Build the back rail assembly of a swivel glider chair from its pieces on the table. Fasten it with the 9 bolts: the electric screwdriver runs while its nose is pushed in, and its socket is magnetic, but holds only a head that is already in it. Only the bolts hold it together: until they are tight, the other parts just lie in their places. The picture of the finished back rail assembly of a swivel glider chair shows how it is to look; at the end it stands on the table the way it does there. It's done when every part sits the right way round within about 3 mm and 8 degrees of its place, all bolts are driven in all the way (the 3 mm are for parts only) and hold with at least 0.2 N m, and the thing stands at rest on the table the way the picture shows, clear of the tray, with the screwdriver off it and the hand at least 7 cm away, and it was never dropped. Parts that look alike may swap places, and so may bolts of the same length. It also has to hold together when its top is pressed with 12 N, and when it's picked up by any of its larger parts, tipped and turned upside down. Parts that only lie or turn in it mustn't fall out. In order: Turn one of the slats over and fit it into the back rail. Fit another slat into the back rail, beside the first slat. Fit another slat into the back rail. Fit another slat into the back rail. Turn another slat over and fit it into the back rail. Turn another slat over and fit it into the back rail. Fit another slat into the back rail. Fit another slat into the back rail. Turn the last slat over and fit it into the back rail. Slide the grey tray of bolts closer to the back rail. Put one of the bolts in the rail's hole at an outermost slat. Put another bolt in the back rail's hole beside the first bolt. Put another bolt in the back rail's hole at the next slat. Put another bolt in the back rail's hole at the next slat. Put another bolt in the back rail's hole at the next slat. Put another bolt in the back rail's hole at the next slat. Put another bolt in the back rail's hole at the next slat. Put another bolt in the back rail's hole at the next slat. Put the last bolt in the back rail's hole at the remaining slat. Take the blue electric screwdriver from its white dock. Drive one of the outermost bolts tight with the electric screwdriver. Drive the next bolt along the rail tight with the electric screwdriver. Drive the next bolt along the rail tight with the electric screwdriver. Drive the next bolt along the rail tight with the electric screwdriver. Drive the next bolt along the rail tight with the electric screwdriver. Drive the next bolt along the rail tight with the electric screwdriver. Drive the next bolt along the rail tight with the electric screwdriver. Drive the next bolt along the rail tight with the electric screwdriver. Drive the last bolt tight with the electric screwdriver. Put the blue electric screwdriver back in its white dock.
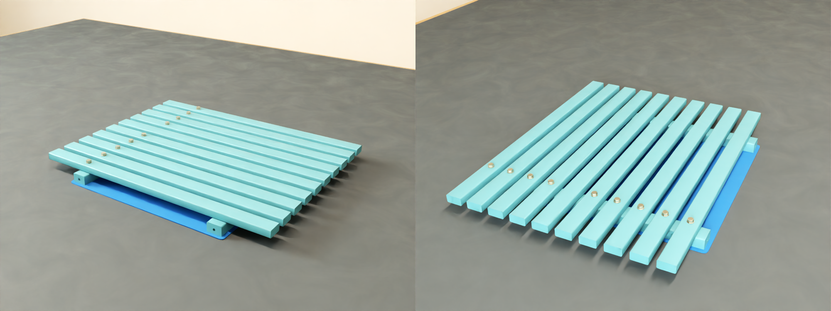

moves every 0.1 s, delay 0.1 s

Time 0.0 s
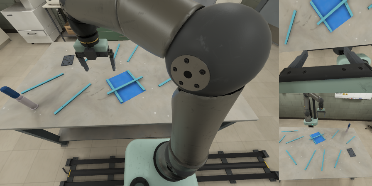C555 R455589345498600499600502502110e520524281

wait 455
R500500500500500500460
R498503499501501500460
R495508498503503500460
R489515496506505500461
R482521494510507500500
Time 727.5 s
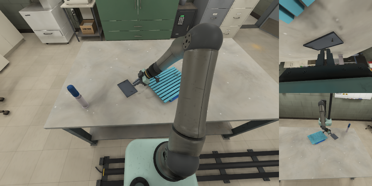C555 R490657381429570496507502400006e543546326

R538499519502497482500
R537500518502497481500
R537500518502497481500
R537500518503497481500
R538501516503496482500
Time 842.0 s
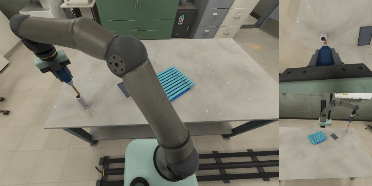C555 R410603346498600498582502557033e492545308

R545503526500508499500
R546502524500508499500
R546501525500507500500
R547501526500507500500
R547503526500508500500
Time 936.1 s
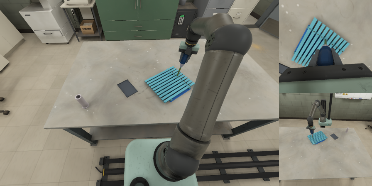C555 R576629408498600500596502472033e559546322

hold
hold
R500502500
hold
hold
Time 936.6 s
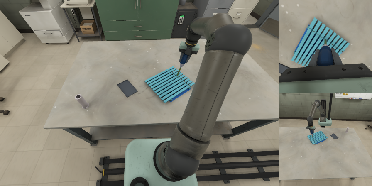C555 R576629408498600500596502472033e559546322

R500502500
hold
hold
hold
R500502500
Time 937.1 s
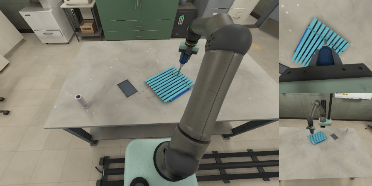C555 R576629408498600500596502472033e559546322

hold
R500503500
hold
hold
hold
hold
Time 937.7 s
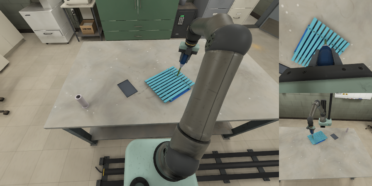C555 R576629408498600500596502472033e559546322

hold
hold
hold
hold
hold
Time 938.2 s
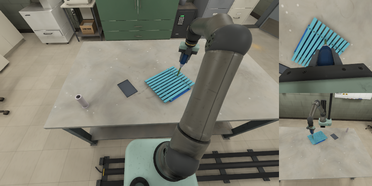C555 R576629408498600500596502472033e559546322

hold
hold
hold
hold
hold
hold
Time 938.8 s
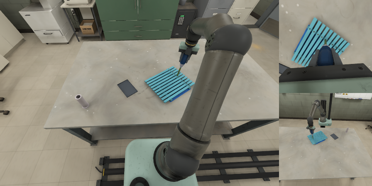C555 R576629408498600500596502472033e559546322

hold
hold
hold
hold
hold
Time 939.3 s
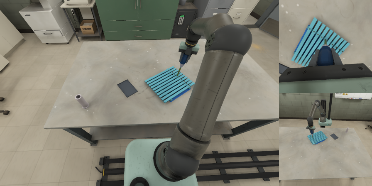C555 R576629408498600500596502472033e559546322

hold
hold
hold
hold
hold
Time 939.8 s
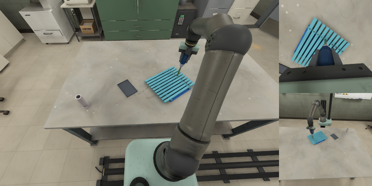C555 R576629408498600500596502472033e559546322

hold
hold
hold
hold
hold
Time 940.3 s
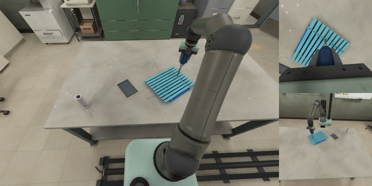C555 R576629408498600500596502472033e559546322

hold
hold
hold
hold
hold
hold
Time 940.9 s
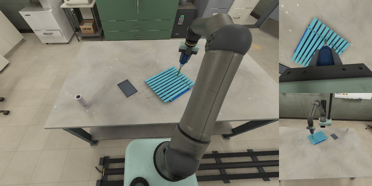C555 R576629408498600500596502472033e559546322

hold
hold
hold
hold
hold
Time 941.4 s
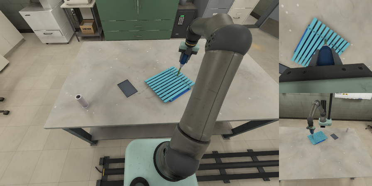C555 R576629408498600500596502472033e559546322

hold
R500504500
R500505500
R500505500
R500505500
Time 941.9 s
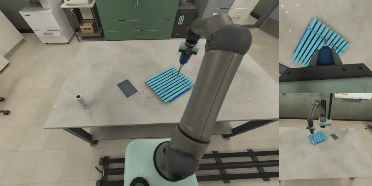C555 R576630408498600500596502472033e559546322

hold
hold
hold
R500505500
hold
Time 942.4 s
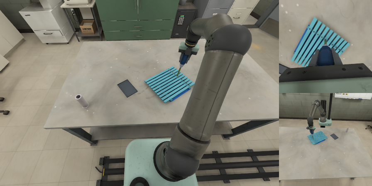C555 R576630408498600500596502472033e559546323

hold
hold
hold
hold
hold
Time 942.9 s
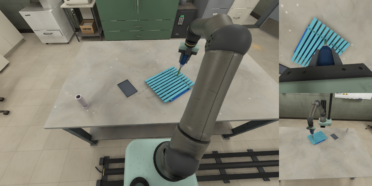C555 R576630408498600500596502472033e559546323

R500505500
hold
hold
hold
hold
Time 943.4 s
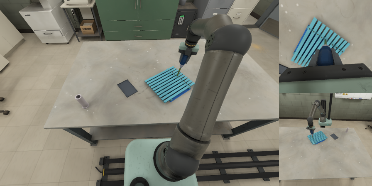C555 R576630408498600500596502472033e559546323

hold
hold
R500505500
hold
hold
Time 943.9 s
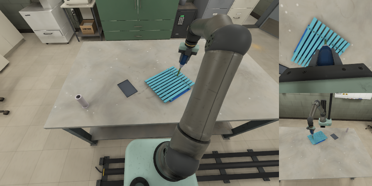C555 R576630408498600500596502472033e559546323

hold
hold
R500505500
hold
hold
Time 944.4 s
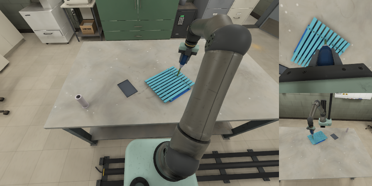C555 R576630408498600500596502472033e559546323

hold
hold
R499505500
hold
hold
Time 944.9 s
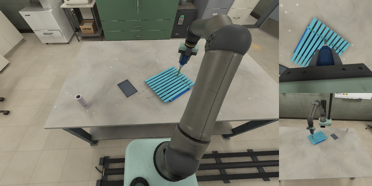C555 R576631408498600500596502472033e559546323

R500505500
hold
hold
hold
R500505500
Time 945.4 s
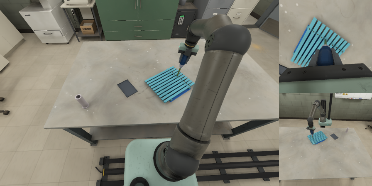C555 R576631408498600500596502472033e559546323

hold
R500505500
hold
R500505500
hold
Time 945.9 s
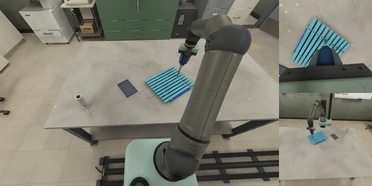C555 R576631408498600500596502472033e559546323

hold
R500505500
hold
hold
hold
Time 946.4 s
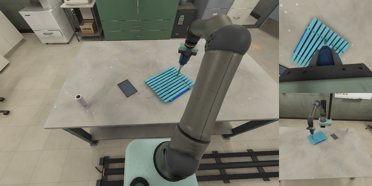C555 R576631408498600500596502472033e559546323

hold
hold
hold
hold
hold
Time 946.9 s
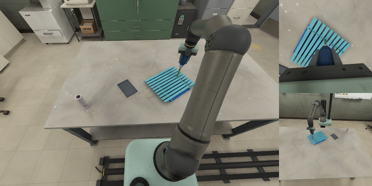C555 R576631408498600500596502473033e559546323

hold
hold
hold
hold
hold
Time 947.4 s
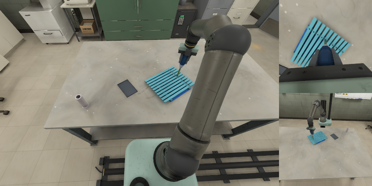C555 R576631408498600500596502472033e559546323

R500501500
R500497500
R500494499
R500493499
R500493500
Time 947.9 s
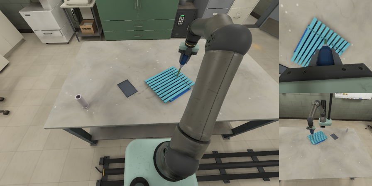C555 R576630408498600500596502472033e559546322

hold
R500499500
hold
hold
hold
hold
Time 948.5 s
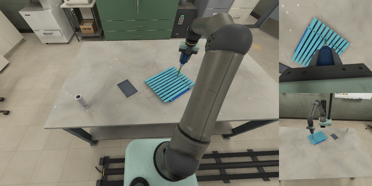C555 R576629408498600500596502472033e559546322

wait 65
R501498499
R503494495
R506491490
R510493483
R513497479
R513500481
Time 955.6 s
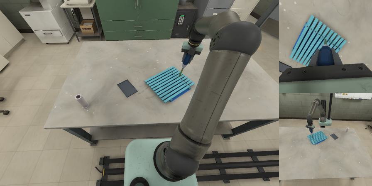C555 R579626403498600500596502472033e559543318

R509502487
R504502494
hold
hold
hold
hold
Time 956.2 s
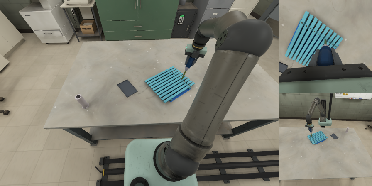C555 R583627398498600500596502472033e560540314

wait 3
R500502499
R500504499
R501503500
R500502500
R500503500
hold
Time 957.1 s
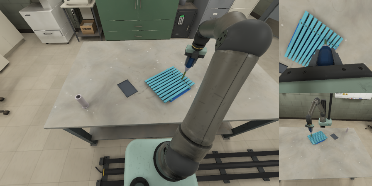C555 R583628398498600500596502472033e560540315

R500503500
hold
R500503500
hold
R500503499
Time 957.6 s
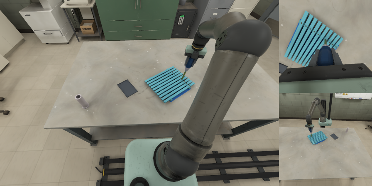C555 R583629398498600501596502472033e560540315

R501503499e505502501
hold
R501504499
hold
hold
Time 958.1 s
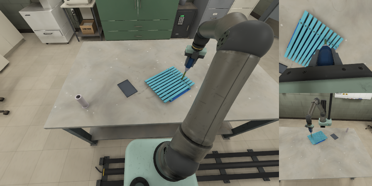C555 R583629398498600500596502472033e561541315

hold
hold
R500503500
hold
hold
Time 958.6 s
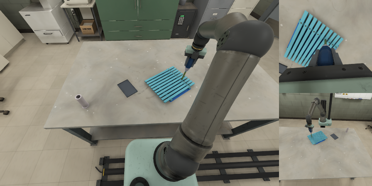C555 R583629398498600500596502472033e561541315

hold
hold
hold
hold
hold
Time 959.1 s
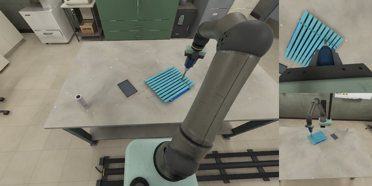C555 R583629398498600500596502472033e561541315

hold
hold
hold
hold
hold
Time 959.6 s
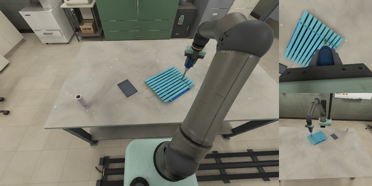C555 R583629398498600500596502472033e561541315

hold
hold
hold
hold
hold
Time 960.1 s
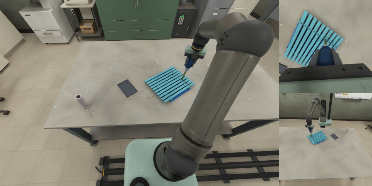C555 R583629398498600500596502472033e561541315

hold
hold
hold
hold
hold
hold
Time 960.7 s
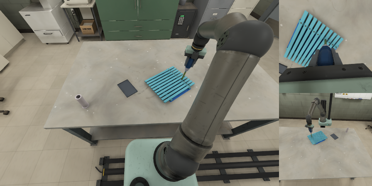C555 R583629398498600500596502472033e561541315

hold
hold
hold
hold
hold
hold
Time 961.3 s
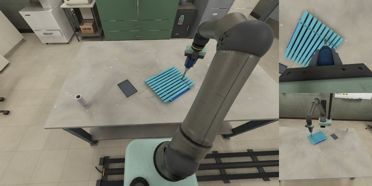C555 R583629398498600500596502472033e561541315

hold
hold
hold
hold
hold
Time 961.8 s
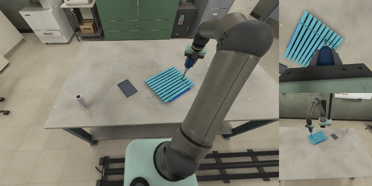C555 R583629398498600500596502472033e561541315

hold
hold
R500504500
R500505500
R500505500
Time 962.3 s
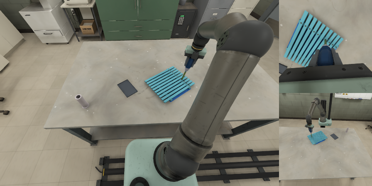C555 R583629398498600500596502472033e561541315

hold
hold
R500504500
hold
hold
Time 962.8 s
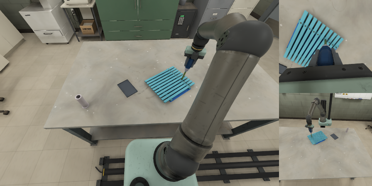C555 R583630398498600500596502472033e561541315

hold
hold
R500504500
hold
R500504500
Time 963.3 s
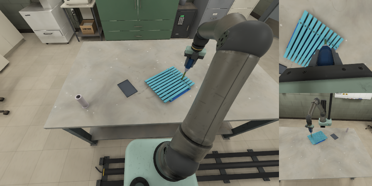C555 R583630398498600500596502472033e561541315

hold
R500504500
hold
R500505500
hold
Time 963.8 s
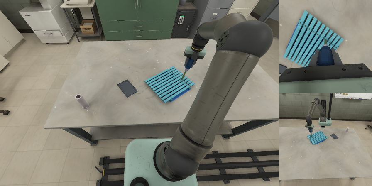C555 R583630398498600500596502472033e561541315

hold
hold
hold
hold
hold
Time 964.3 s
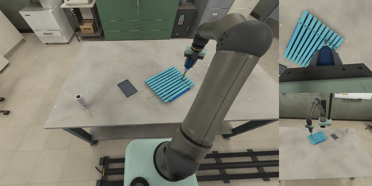C555 R583630398498600500596502472033e561541315

R500504500
hold
hold
hold
R500505500
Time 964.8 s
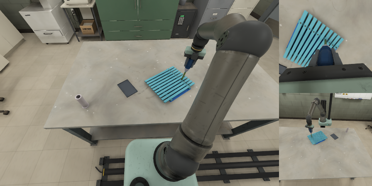C555 R583631398498600500596502472033e561541315

hold
hold
hold
hold
hold
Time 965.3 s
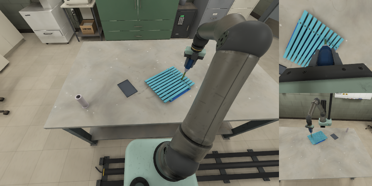C555 R583631398498600500596502472033e561541315

hold
hold
R500505500
hold
hold
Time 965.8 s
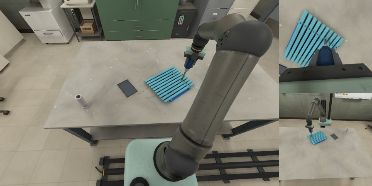C555 R583631398498600500596502472033e561541315

hold
hold
hold
hold
hold
